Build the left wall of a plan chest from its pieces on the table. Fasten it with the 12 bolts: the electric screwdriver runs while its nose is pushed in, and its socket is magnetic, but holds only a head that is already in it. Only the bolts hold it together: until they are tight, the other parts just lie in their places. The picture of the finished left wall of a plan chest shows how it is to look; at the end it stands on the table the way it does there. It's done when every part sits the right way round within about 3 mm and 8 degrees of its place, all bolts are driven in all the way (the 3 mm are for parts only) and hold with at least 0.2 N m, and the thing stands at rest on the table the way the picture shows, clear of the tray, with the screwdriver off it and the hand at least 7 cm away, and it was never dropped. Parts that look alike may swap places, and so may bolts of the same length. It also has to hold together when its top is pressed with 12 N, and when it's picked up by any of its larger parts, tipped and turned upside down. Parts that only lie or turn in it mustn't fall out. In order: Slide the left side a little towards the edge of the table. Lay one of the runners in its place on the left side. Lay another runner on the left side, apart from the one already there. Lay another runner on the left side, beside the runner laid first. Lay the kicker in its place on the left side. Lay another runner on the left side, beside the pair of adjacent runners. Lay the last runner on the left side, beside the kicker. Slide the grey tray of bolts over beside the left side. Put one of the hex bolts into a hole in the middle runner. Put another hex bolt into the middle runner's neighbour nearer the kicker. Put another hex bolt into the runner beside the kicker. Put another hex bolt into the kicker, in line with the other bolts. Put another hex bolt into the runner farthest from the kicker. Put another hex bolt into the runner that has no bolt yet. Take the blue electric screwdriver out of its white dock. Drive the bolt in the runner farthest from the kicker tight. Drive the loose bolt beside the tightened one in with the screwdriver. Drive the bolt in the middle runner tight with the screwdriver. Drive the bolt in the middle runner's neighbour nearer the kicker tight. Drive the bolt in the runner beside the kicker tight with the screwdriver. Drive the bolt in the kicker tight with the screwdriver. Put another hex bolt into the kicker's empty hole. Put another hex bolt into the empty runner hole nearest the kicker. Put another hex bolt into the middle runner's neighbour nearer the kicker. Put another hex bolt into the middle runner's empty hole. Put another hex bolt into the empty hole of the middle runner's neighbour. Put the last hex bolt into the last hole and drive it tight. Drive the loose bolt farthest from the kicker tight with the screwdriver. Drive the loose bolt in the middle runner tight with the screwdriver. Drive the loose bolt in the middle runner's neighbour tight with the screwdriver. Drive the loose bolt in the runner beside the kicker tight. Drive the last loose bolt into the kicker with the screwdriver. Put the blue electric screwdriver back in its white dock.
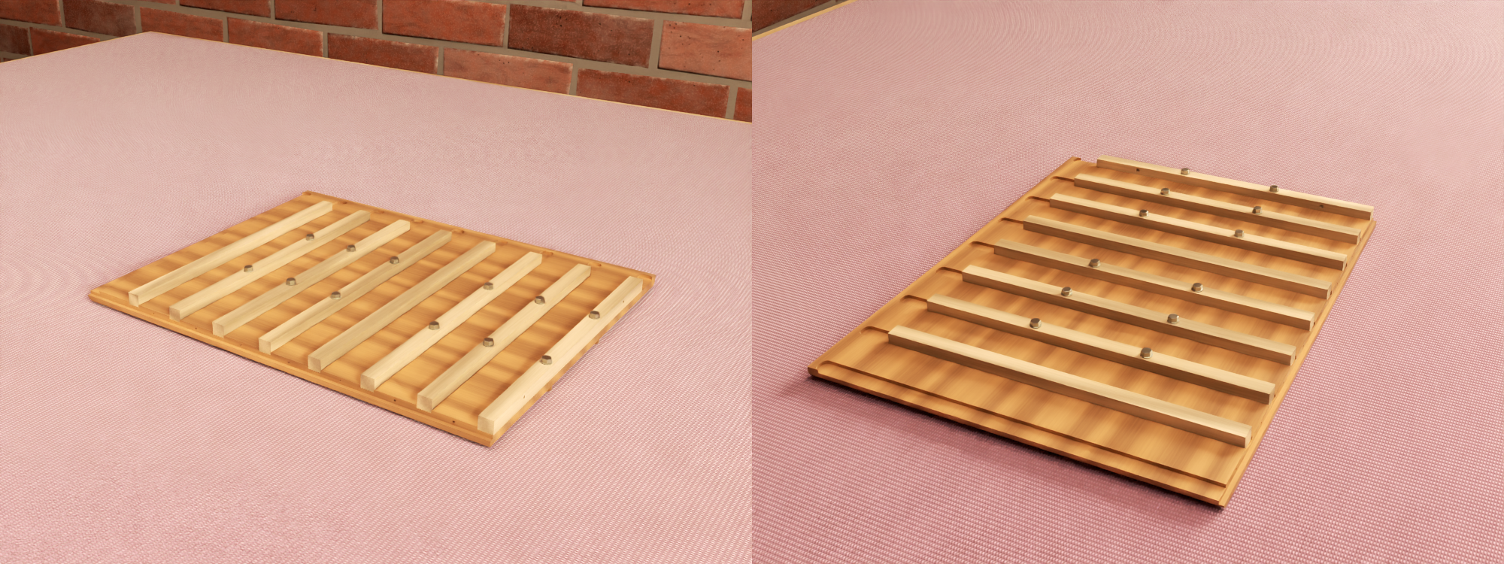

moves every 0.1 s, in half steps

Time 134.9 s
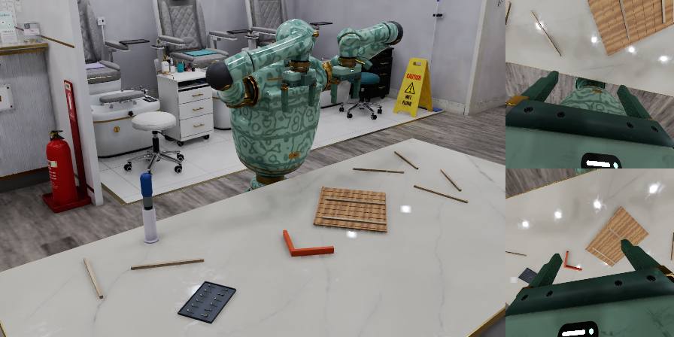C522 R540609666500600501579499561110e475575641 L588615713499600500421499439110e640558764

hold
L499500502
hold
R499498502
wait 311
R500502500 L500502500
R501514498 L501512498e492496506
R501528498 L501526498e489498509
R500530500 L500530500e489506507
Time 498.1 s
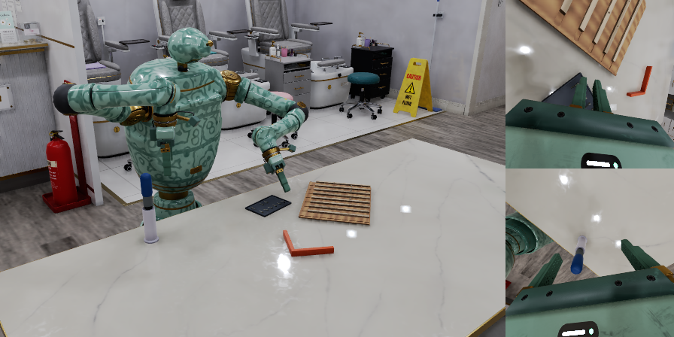C522 R439631589500600500512500401110e369584603 L531687664540579453498450414013e547638754

L409498469531540462500
L412496466533540462500
L415496465535540463500
L414496467537538463500
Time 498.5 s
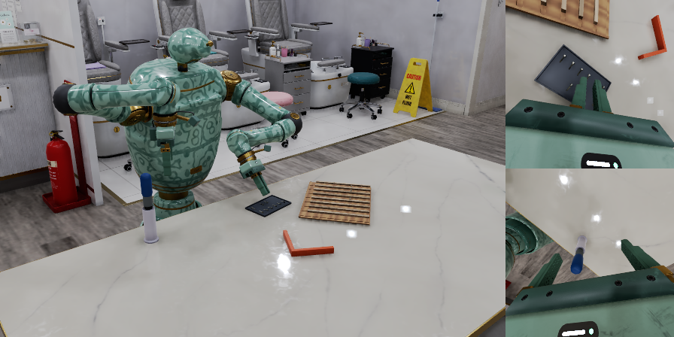C522 R439631589500600500512500401110e369584603 L511687657549577459459479411013e539643731

L427502471530532470500
L447516475524524478500
L469526484515514486500
L485526493
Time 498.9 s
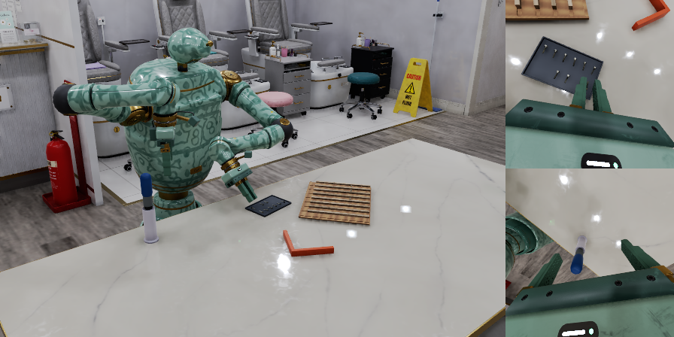C522 R439631589500600500512500401110e369584603 L501690652555575463444500417013e529644716

L496518501500502500500
hold
hold
hold
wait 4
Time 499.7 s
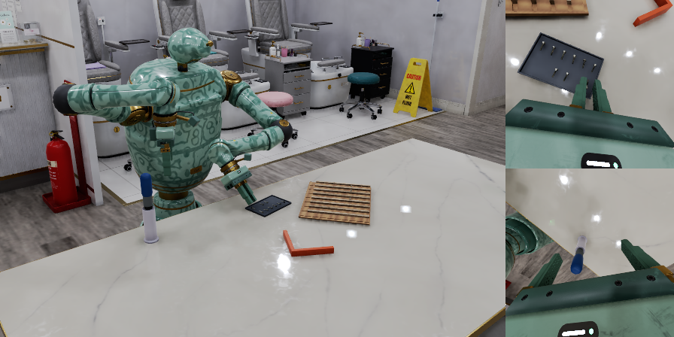C522 R439631589501600500512500401110e369584603 L501692652554575463444499417013e528645717

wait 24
L500500500500502500500
L503504499500510500500
L504510499500518500500
L503514503500516500500
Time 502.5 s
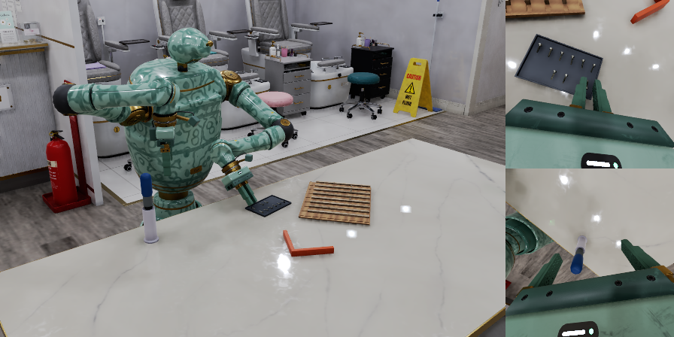C522 R439631589501600500512500401110e369584603 L502693652551575459438499421013e530645719

L499514502500512500500
L499510502
L499504502500504500496
L501502503500512500500
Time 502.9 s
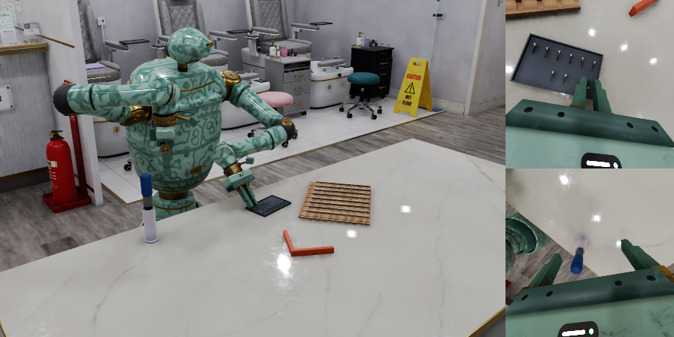C522 R439631589501600500512500401110e369584603 L502696652549575456434499425010e531645720

L503500503500518500500
L503500503500512500500
L499502502
L499504502
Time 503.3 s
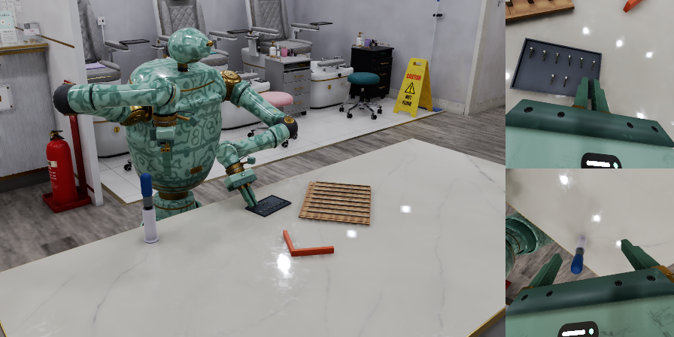C522 R439631589501600500512500401110e369584603 L502696653545575452427499431008e534644723

L499504502
L499504502
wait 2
L499500502500500500492
hold
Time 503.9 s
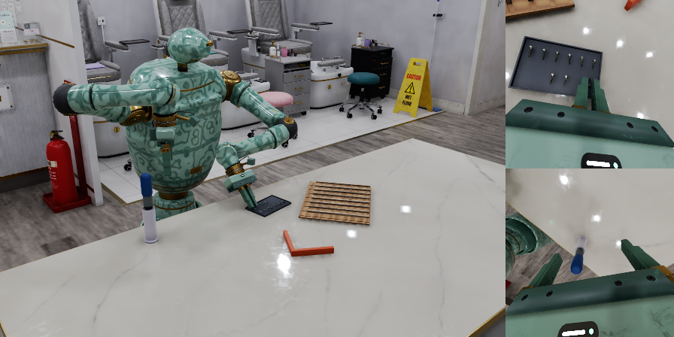C522 R439631589501600500512500401110e369584603 L502697653545575452427499431008e533644723

hold
hold
hold
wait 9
L500494500
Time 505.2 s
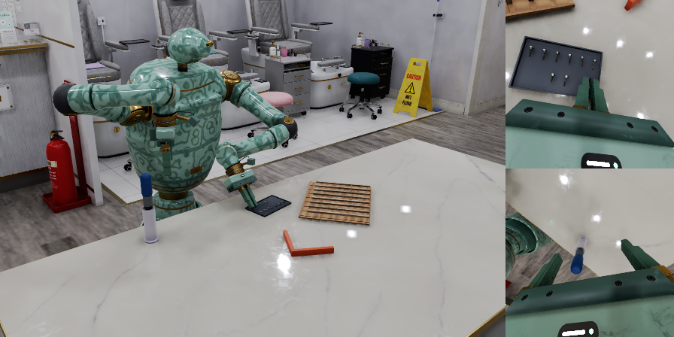C522 R439631589501600500512500401110e369584603 L502697653545575452427499431006e534644723

L500488500
L501476498
L503468499
L515468507e517476507
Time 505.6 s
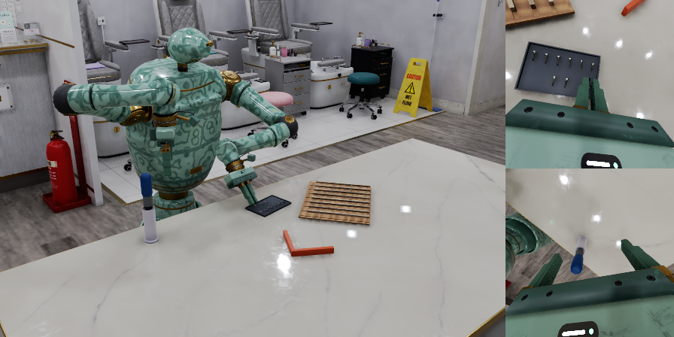C522 R439631589501600500512500401110e369584603 L502692653545575452427499431006e534643723

L532470518499498502500
L554472529493492508500
L570474539487484515500
L580480546480472525500
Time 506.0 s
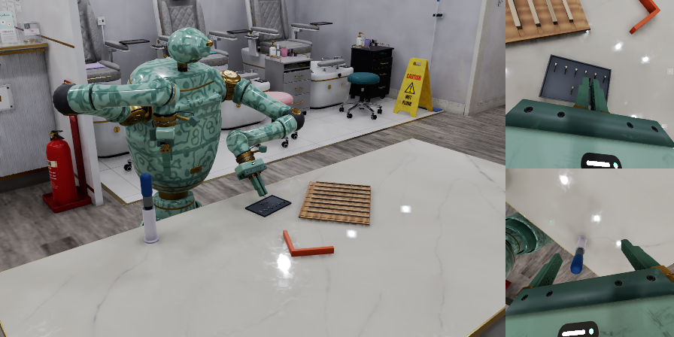C522 R439631589501600500512500401110e369584603 L513686659543576451432491427006e542638734

L584488547475462534500e539486611
L584496545470456541500
L586500546469452545500
L585502550469452547500
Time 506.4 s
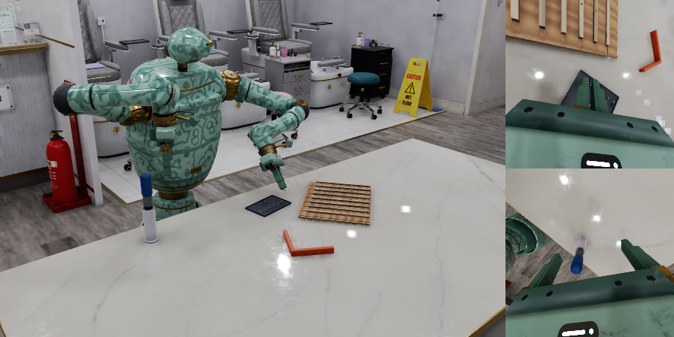C522 R439631589501600500512500401110e369584603 L532685669536577448466459415006e549636759

L582500551471452545500e501480609
L582498551473452546500
L584496547474450549500
L584498545474450550500
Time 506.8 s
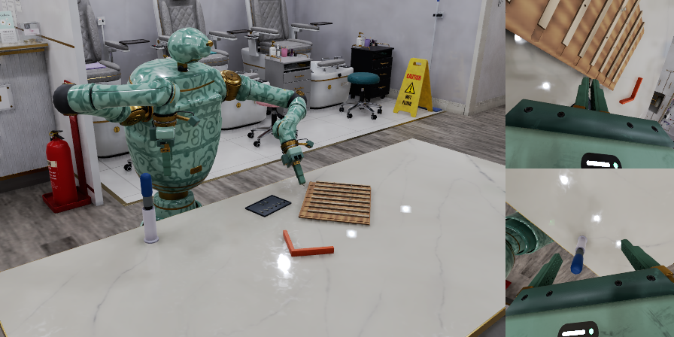C522 R439631589501600500512500401110e369584603 L550685679529578444517438423006e548631781

L586498546476452549500
L587498548478452550500
L587496548480452550500
L588496547480452550500
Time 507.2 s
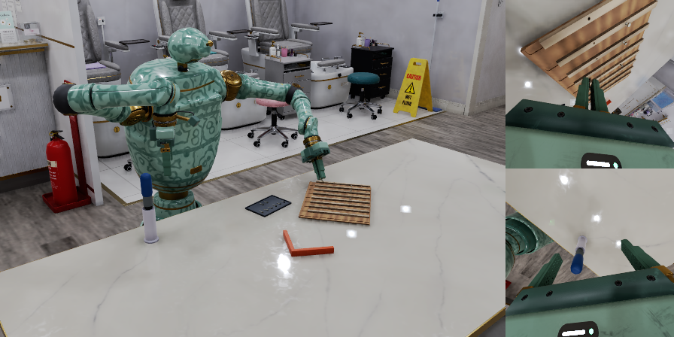C522 R439631589501600500512500401110e369584603 L569685690520577440565443449006e545626793

L587496544482452551500
L584498545484452552500
L582498545486452552500
L578500539489456549500
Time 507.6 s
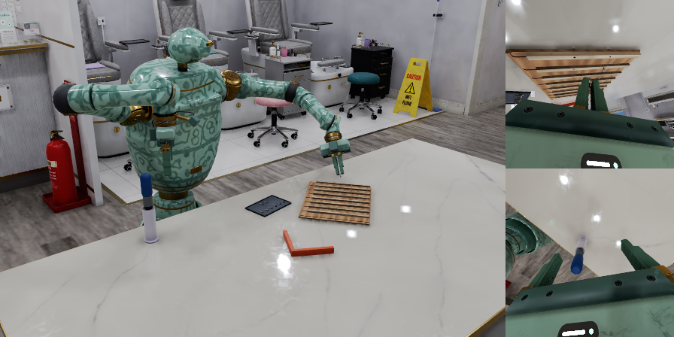C522 R439631589501600500512500401110e369584603 L588685700513576436595472485006e544625795

L568504532489462543500
L541518521494476527500e508506482
L517528512498488512500
L503520503499496504500
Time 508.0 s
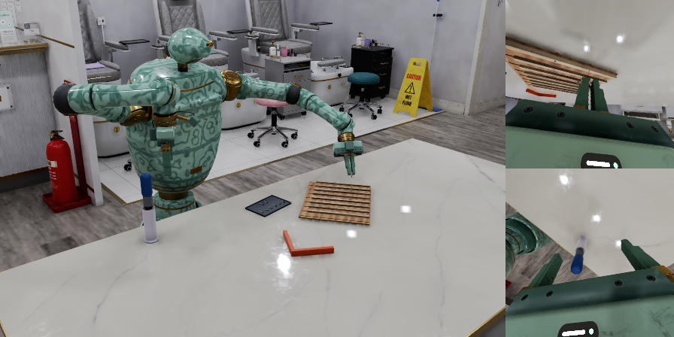C522 R439631589501600500512500401110e369584603 L599688705508575434600493505006e546627791

L497510501
hold
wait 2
L500500500
hold
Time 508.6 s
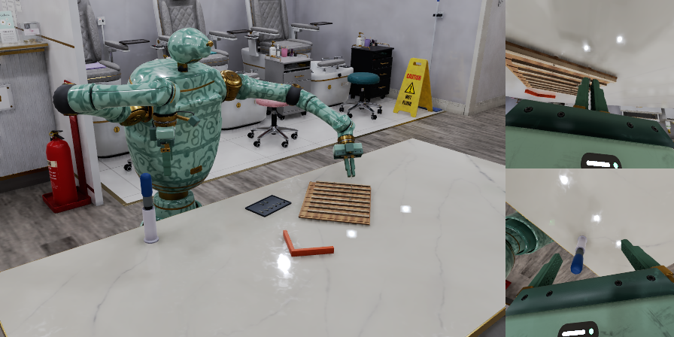C522 R439631589501600500512500401110e369584603 L599690705508575434600494505006e546627791

hold
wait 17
L499502496499500502500
L498508487
L498512480
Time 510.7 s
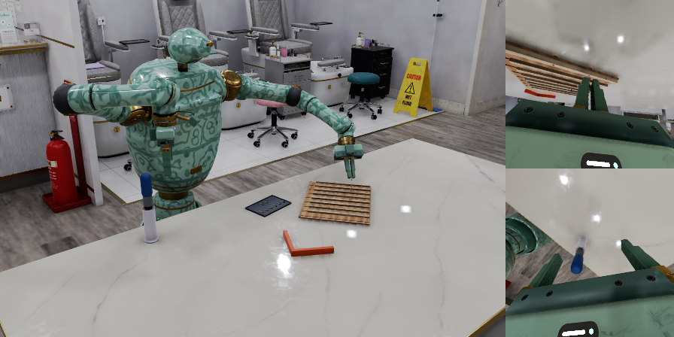C522 R439631589501600500512500401110e369584603 L598691703507575434600495505006e546628789

L499512483
L500508492
L499504497
L497502501
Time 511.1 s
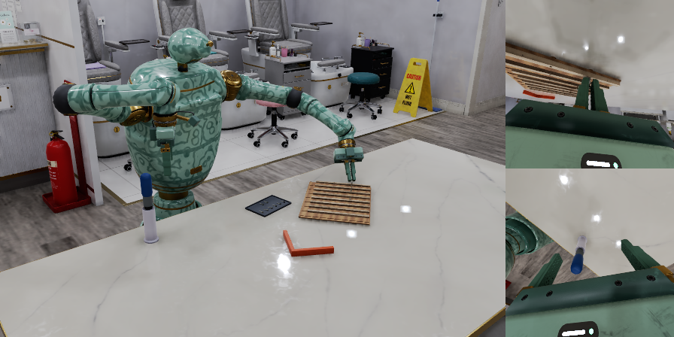C522 R439631589501600500512500401110e369584603 L598693701507575434600495505006e546629787

L497502501
hold
L500502500
hold
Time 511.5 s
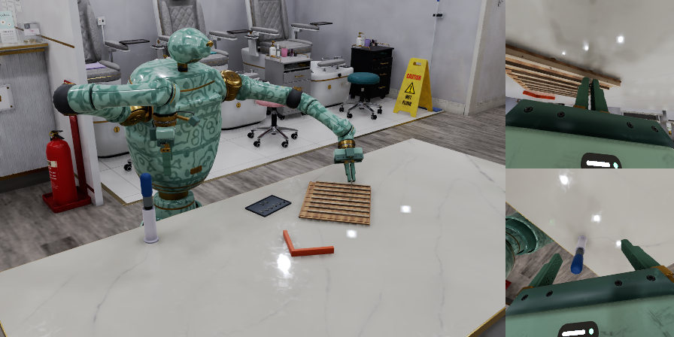C522 R439631589501600500512500401110e369584603 L598693701507575434600495505006e546630787

hold
L497500501
L497502501
hold
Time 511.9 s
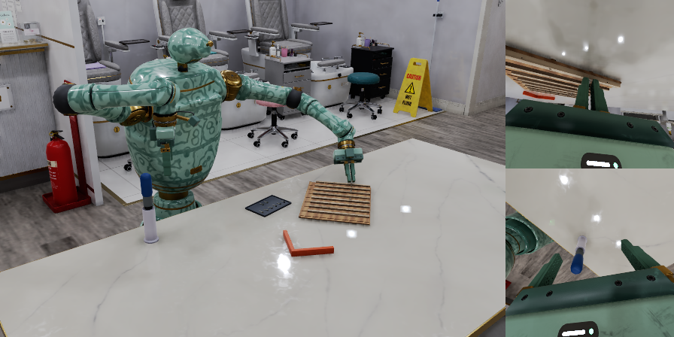C522 R439631589501600500512500401110e369584603 L598694701508575434600494505006e546630787

L500502500
L500500500
hold
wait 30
L498500499
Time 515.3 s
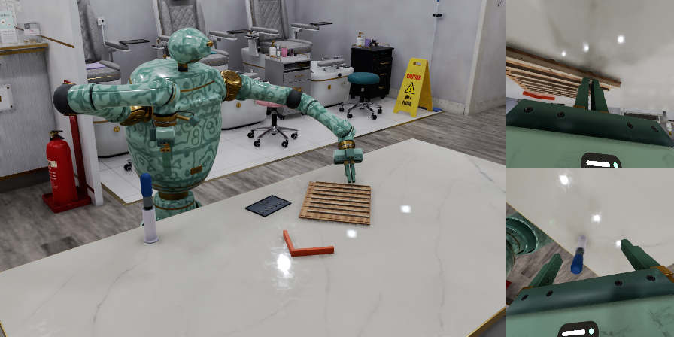C522 R439631589501600500512500401110e369584603 L598694701507575434600495505006e546630787

hold
L498502499
L500502500500498500515
L500500500500498500507
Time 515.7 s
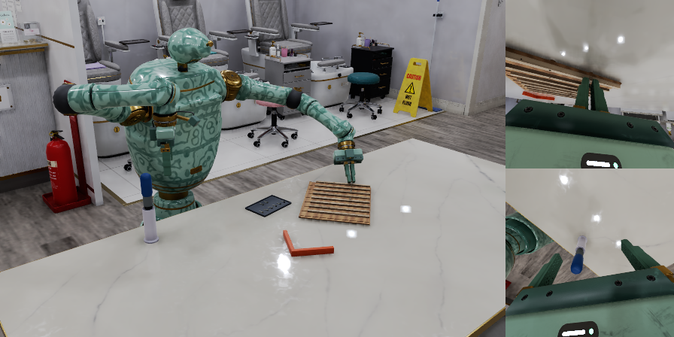C522 R439631589501600500512500401110e369584603 L598694701508575434600494506008e546630787

hold
L498500499
hold
L498498499
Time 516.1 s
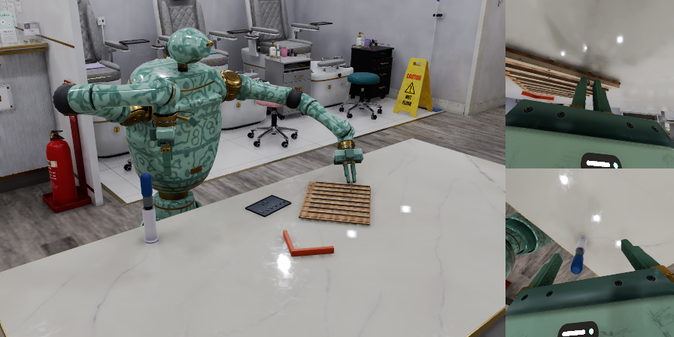C522 R439631589500600500512500401110e369584603 L598694701508575434600494506013e546630787

L501494498
L501482498
L500468500500502500500
L491472501504514493500
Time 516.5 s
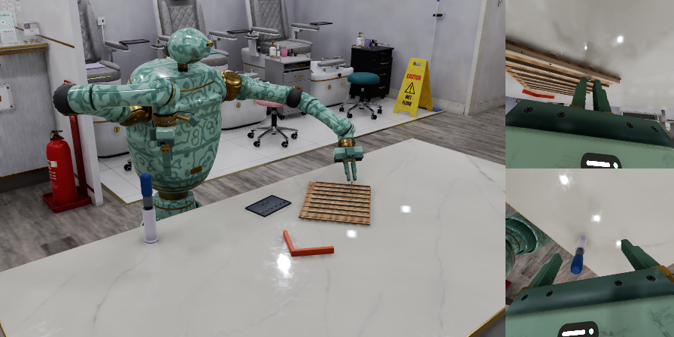C522 R439631589500600500512500401110e369584603 L598691700508575434600494505013e546629788

L481488500510528482500
L471496497515544471500
L463500497518558464500
L459500498518566462500
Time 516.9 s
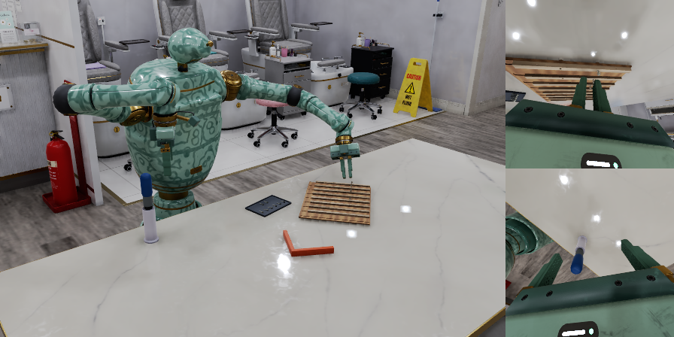C522 R439631589500600500512500401110e369584603 L593689700504580440593476473013e547627788

L461500498518570464500
L461500498517570467500
L459498498516570469500
L459498496513572473500
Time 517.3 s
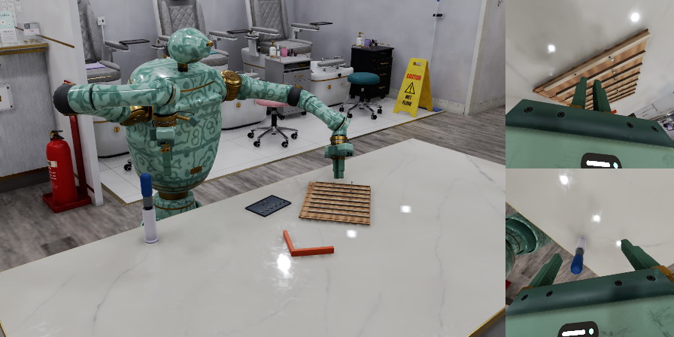C522 R439631589500600500512500401110e369584603 L584689700497587451557461428013e547627787

L462500494512574474500
L463500497512574476500e506496481
L461500498509574478500
L458498499508576482500
